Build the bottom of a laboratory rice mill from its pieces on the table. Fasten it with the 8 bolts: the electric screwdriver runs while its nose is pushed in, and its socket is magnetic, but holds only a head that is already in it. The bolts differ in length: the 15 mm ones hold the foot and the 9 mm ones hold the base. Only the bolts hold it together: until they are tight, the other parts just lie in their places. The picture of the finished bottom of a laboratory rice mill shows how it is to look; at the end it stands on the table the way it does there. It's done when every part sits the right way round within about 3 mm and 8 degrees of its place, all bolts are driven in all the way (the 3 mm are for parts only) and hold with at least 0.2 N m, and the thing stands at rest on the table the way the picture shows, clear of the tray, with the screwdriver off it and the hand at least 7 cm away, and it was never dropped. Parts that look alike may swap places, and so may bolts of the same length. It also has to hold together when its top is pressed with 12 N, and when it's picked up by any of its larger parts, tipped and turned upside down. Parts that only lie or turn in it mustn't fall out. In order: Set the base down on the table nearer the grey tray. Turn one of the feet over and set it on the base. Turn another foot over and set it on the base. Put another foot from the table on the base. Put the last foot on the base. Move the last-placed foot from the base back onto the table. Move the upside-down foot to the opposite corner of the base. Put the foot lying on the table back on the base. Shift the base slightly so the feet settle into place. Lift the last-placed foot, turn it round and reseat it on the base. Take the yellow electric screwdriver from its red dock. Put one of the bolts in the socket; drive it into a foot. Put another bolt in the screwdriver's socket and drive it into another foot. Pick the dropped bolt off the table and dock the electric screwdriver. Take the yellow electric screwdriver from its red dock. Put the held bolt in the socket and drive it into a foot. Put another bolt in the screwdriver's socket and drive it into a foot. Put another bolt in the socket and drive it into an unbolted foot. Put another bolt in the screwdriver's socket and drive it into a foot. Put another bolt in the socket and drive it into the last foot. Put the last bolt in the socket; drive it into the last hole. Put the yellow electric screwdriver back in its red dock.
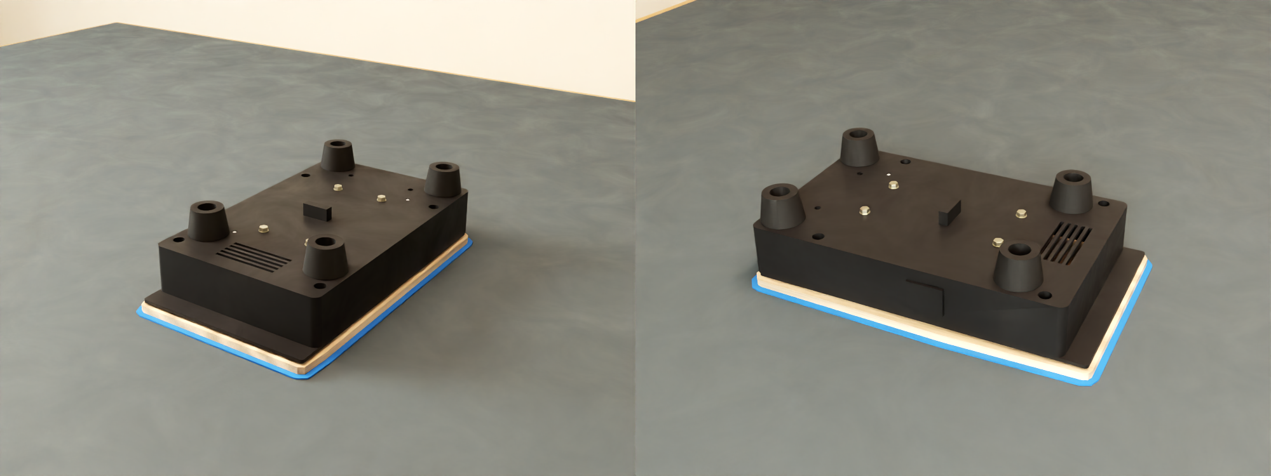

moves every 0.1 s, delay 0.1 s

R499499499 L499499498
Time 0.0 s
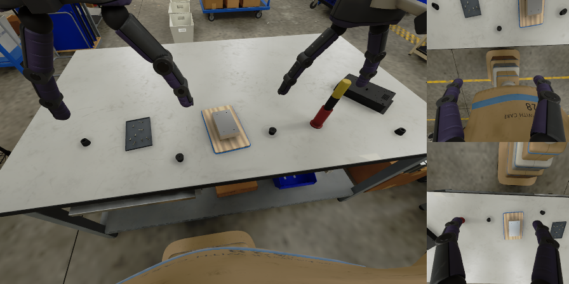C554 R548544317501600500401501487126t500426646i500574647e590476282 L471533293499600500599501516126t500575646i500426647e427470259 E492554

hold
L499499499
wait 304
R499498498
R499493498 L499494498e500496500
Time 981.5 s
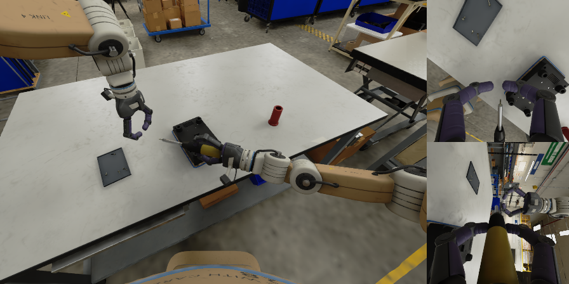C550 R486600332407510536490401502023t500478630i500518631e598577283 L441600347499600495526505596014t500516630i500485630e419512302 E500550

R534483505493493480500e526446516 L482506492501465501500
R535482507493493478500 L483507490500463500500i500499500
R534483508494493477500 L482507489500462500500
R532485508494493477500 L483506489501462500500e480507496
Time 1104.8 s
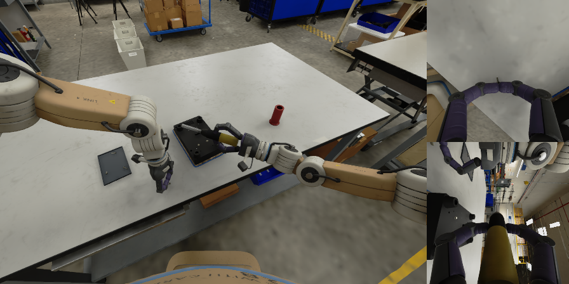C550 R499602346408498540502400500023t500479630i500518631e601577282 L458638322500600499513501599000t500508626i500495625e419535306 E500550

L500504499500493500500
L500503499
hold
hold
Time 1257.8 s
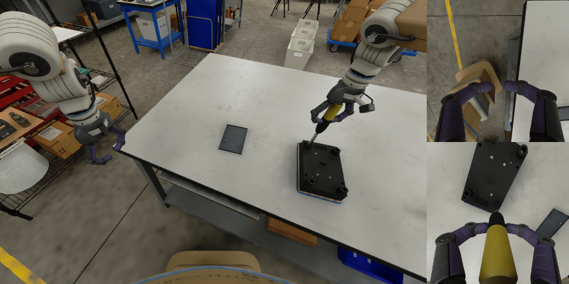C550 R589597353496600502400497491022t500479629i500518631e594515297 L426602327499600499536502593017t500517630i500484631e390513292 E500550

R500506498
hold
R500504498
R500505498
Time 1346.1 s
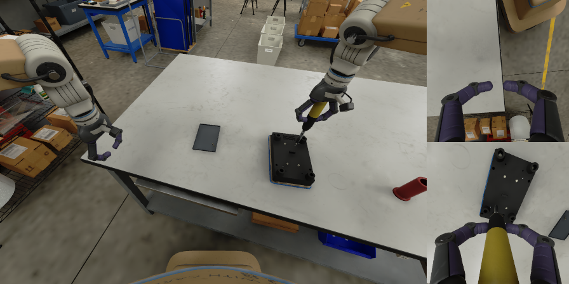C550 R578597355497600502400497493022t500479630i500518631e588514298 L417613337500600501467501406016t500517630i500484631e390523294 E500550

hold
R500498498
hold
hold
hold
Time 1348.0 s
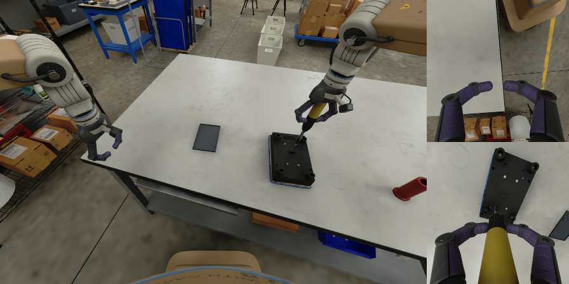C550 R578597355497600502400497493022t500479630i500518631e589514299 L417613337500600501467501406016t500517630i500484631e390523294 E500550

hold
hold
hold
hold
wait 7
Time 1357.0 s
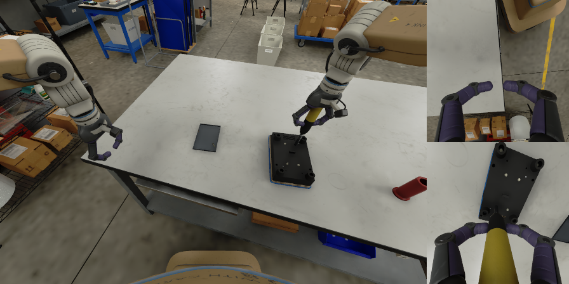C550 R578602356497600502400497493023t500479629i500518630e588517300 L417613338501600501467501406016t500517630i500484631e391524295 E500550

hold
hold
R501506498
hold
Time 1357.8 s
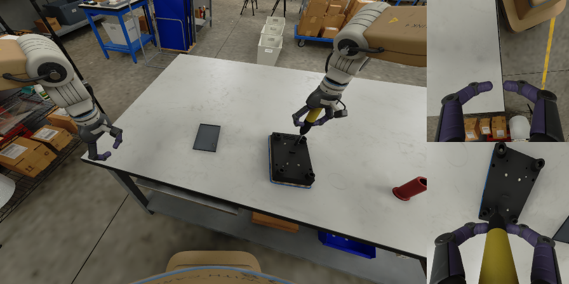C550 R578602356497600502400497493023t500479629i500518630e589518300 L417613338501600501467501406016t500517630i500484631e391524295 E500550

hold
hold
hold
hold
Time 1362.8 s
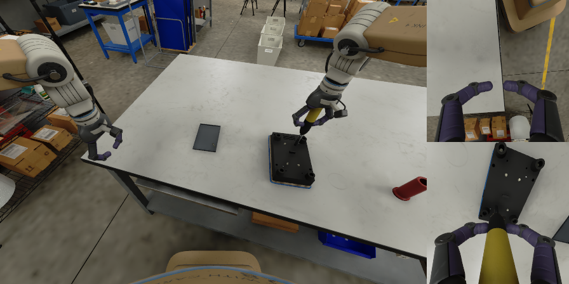C550 R578602356497600502400497493023t500478629i500518630e588517300 L417613338500600501467501406016t500517630i500484631e390524295 E500550

R500497498499500500500
R500495498
R500492498499500500500
R501486498499500500500
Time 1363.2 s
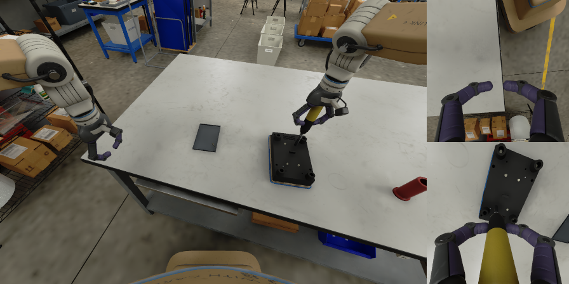C550 R578601355497600501400497493023t500478629i500518631e587517300 L417613337500600501467501406016t500517630i500484631e390523295 E500550

R500478498
R500476496
R500478497
R500484497
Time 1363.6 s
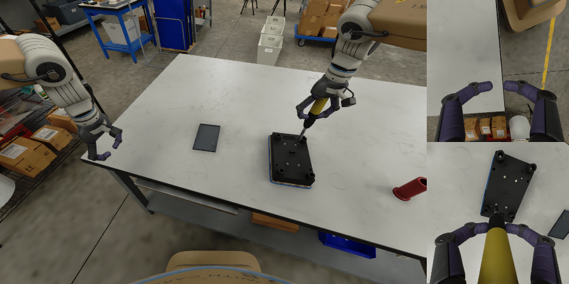C550 R578593355497600501400497493023t500478630i500518631e585513299 L417612337500600501467501406016t500517630i500484631e390523294 E500550

R500489497
hold
hold
hold
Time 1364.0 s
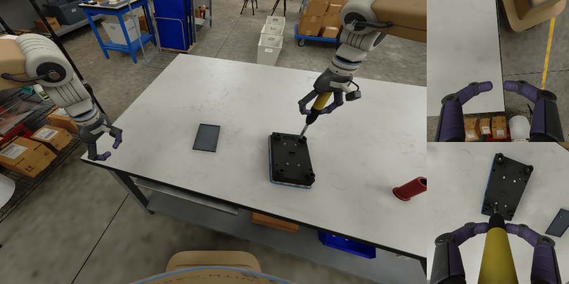C550 R578589355497600500400497493023t500478630i500518631e584511299 L417613337500600501467501406016t500517630i500484631e390523294 E500550

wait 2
R500498497 B500500495
B499501484
B499503472
B499504460
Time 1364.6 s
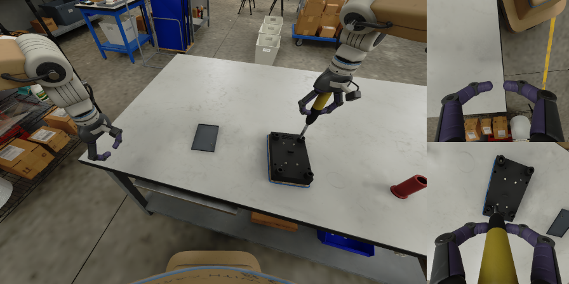C550 R578589355497600500400497493023t500478630i500518631e584511299 L417613337501600501467501406016t500517630i500484631e390523294 E500550

B499504449
B498505439
B498506433
B498507428
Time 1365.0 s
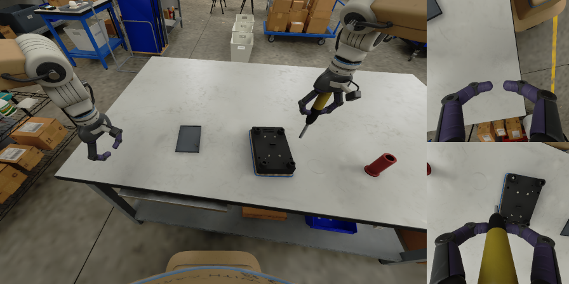C550 R578589355497600500400497493023t500478630i500518631e584511299 L417613337500600501467501406016t500517630i500484631e390523294 E500550

B498507425
B498506423
B498506423
B498506426
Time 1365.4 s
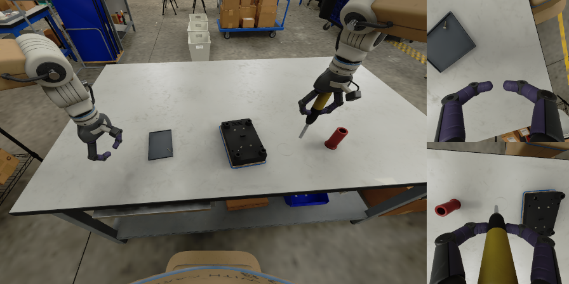C550 R578589355497600500400497493023t500479630i500518631e584511299 L417613337500600501467501406016t500517630i500484631e390523294 E500550

B498506430
B498506437
B498505446
B499504457
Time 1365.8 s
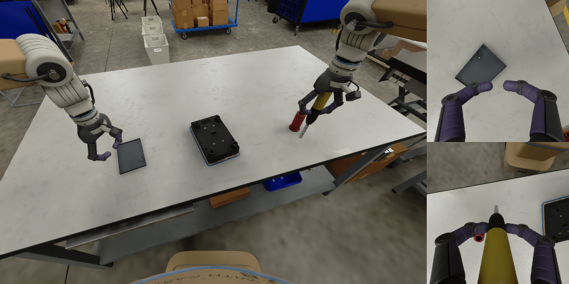C550 R578589355497600500400497493023t500478630i500518631e584511299 L417613337500600501467501406016t500517630i500484631e390523294 E500550

B499503466
B499502478
hold
hold
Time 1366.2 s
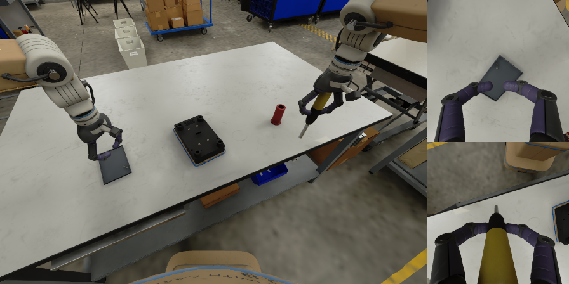C550 R578589355497600500400497493023t500479630i500518631e584511299 L417613337500600501467501406016t500517630i500484631e390523294 E500550

hold
hold
hold
hold
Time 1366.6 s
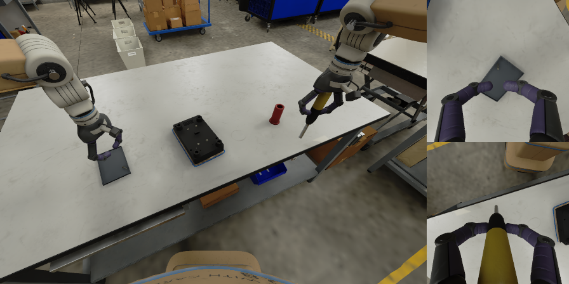C550 R578589355497600500400497493023t500479630i500518631e584511299 L417613337500600501467501406016t500517630i500484631e390523294 E500550

hold
hold
hold
hold
hold
hold
hold
hold
Rt500520488
hold
Ri500471480
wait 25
Rt500519487
hold
hold
hold
hold
hold
hold
hold
hold
hold
hold
hold
hold
hold
hold
hold
hold
hold
hold
hold
hold
hold
hold
R498498497500500501500 L500500499
R495497496500501504500 L500506499
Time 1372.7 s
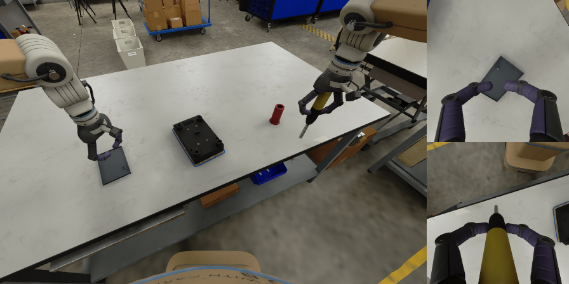C550 R578589355497600500400497493023t500479629i500518631e584511299 L417613337500600501467501406016t500517630i500484631e390523294 E500550

R489497494500503507500 L500513500
R482496491499504512500 L500521500
R476496489499505517500 L499525500
R470496488500506521500 L499525499
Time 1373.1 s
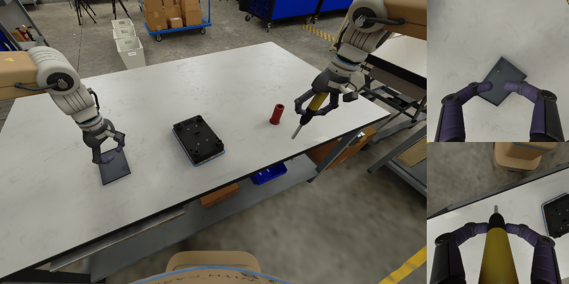C550 R572588353484599500401484497023t500479629i500518631e588511298 L417620338500600501467501406016t500517630i500484631e391527295 E500550

R467497487500507523500 L499521498501499501500
R466498486500507524500 L500518498
R464499484501507525500 L500515499
R462501483502507525500 L500511499
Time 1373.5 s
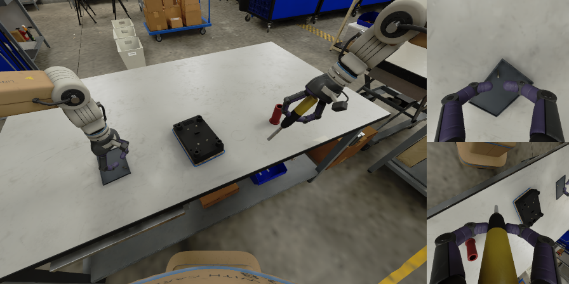C550 R556588349453588504412453506023t500479629i500518631e604518293 L416630338499600501468501405016t500517630i500484631e392533297 E500550

R462502483503508524500 L500506498
R460503482503508524500 L500502499
R459504482504507524500e519537483
R459506481504506523500i500471481 L500499499
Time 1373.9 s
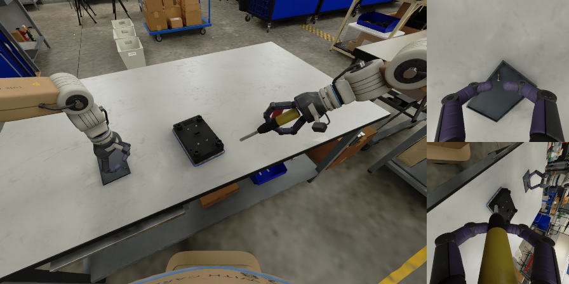C550 R539590343427567514434426512023t500479629i500518631e618534285 L416632338499600501468501405016t500517630i500484631e392536297 E500550

R458507480505506522500
R458510481505507521500
R459508483505506520500
R459508484505506520500
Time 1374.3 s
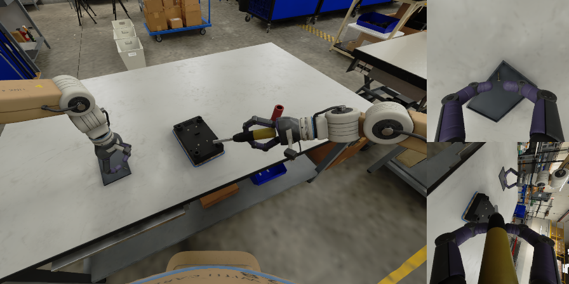C550 R521594336412541525460409511022t500479629i500518631e622551279 L416634338499600501468501405016t500517630i500484631e393536298 E500550

R458510485506506519500e483544498
R458510485506506518500
R459510484506506517500
R464508486506505515500i500472481
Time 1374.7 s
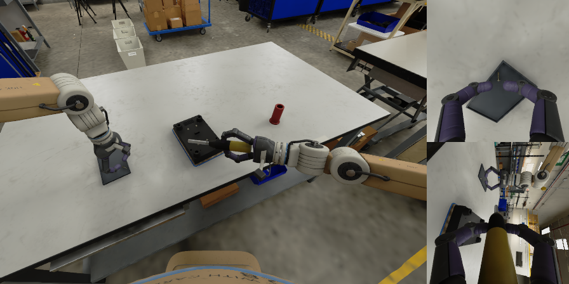C550 R503597331407514535487401506022t500479629i500518631e615568277 L417632338500600501468501405016t500517630i500484631e392536297 E500550

R472507488505504511500
R480505490503503508500
R488502493502502505500
R495500496
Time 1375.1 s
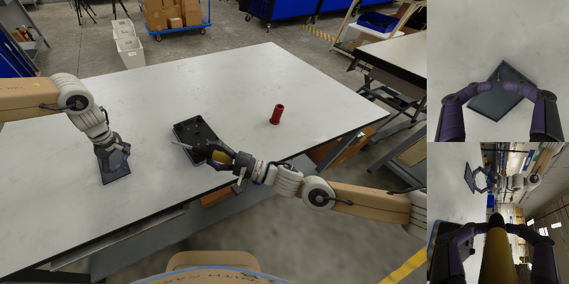C550 R492600327408498540502400500022t500479629i500518631e605582275 L417632338500600501468501405016t500517630i500484631e393536297 E500550

hold
R500498499
hold
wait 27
L500500498500501500500
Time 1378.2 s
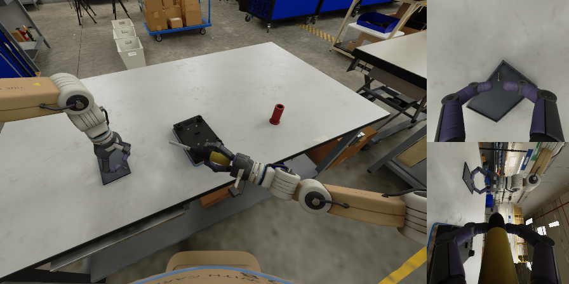C550 R491600327409497541503400499022t500479629i500518631e603584274 L417633338500600501468501405016t500517630i500484631e393536297 E500550

L499502498
L499504498t500499500i500501500
L499504498500501500500
L499504497
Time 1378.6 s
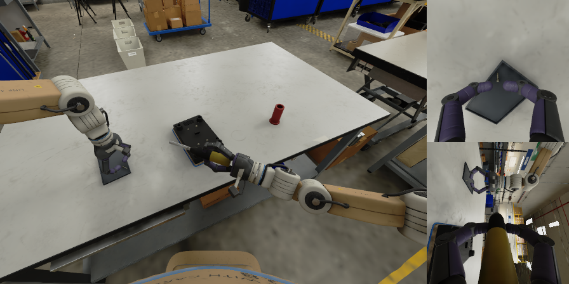C550 R491600327409497541503400499022t500479629i500518631e603584274 L416634338500600501467501406016t500516630i500484631e393536297 E500550

L499504497t500497499i500504498
L499504497t500495498i500507497
L499503498500501500500t500500501i500500501
L500503499t500502501i500498501
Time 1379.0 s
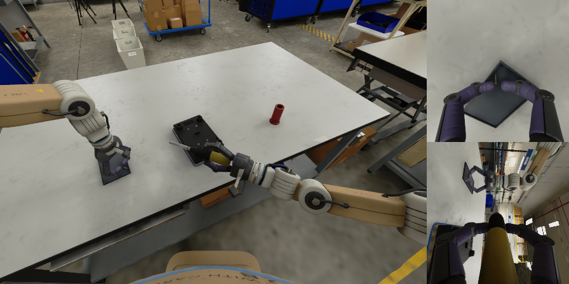C550 R491600327409497541503400499022t500479629i500518631e603584274 L416636337500600501466501406009t500513629i500488629e392538297 E500550

L501502499
L501501499
L500501499
L500502499
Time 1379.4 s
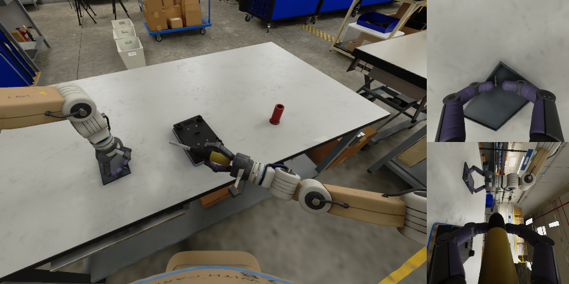C550 R491600327409497541503400499022t500479629i500518631e603584274 L415638337500600501465501406013t500515630i500486630e393539297 E500550

L501502498
L500498499i500499501
Li500498502
Li500498502
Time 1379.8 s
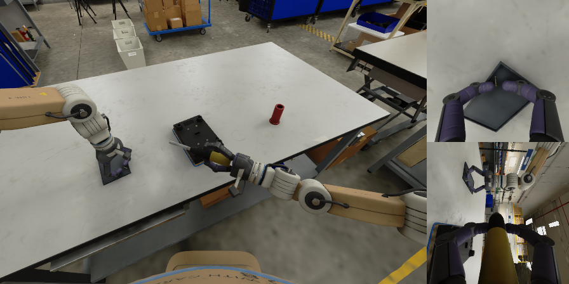C550 R491600327409497541503400499022t500479629i500518631e603584274 L415638337500600501465501406013t500515630i500486630e393539297 E500550

L501499498i500499501
hold
Li500499501
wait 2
L501498498i500498502
L501498497500498500500
L501498497500495500500
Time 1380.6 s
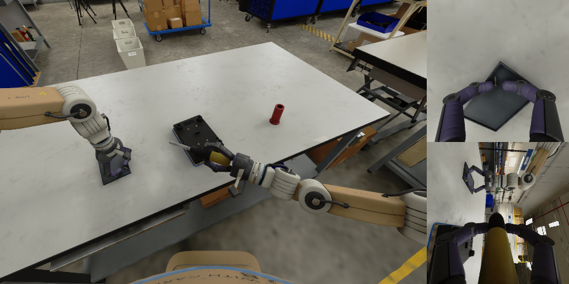C550 R491600327409497541503400499022t500479629i500518631e603584274 L415638337500600501466501406013t500515630i500486631e393539297 E500550

L500498497500492500500
L500499496500489500500
L500499496500486500500
L500498496500485500500i500501499
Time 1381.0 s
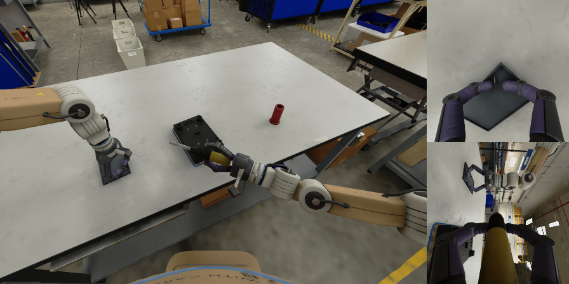C550 R491600327409497541503400499022t500479629i500518631e603584274 L415638336500600501479501402015t500515630i500484632e392540297 E500550

L500498495500486500500
L501497496500488500500
L500495497500491500500
L500493498t500502500i500498500
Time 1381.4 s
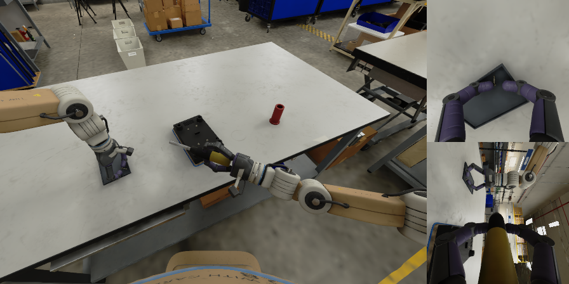C550 R491600327409497541503400499022t500479629i500518631e603584274 L415638335500600501498501400014t500515630i500485631e390541296 E500550

L502490500500501500500
L504488502500505500500t500501500
L504488502500507500500
L503491501500506500500
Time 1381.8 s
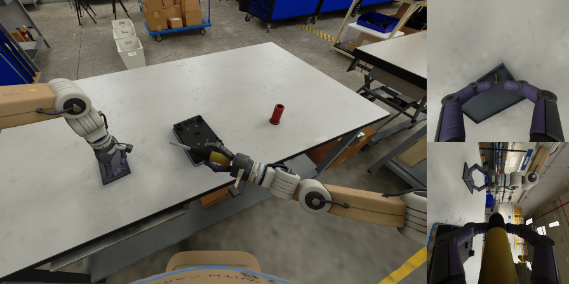C550 R491600327409497541503400499022t500479629i500518631e603584274 L416634336500600501496501400017t500517630i500483631e390539296 E500550

L502494501500504500500
hold
hold
hold
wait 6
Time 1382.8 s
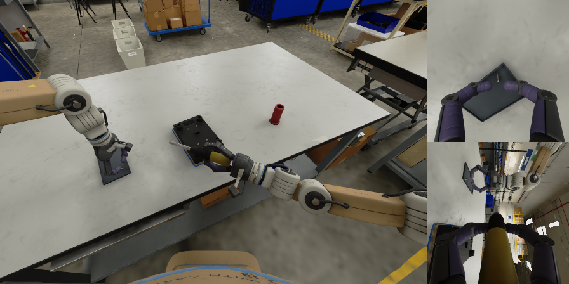C550 R491600327409497541503400499022t500479629i500518631e603584274 L417633336500600501491501400017t500517630i500483631e391538296 E500550

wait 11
Lt500498500i500502499
L501500498500499500500t500498499i500503498
L501502499500498500500t500495498i500507497
L501504499500497500500t500492495i500513493
L501506499500495500500t500488493i500519489
L501507499501495501500t500488494i500517490
